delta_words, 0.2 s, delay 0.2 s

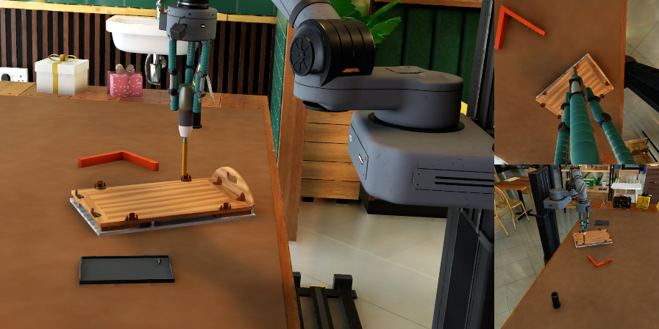R -107 336 1591, -3 100 2, 87 2 49, 37. Base. Camera 528, 2 28 96, 100 -6 0

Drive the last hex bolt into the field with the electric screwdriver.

R right 4 up 18 away 6 close 17 B500500500
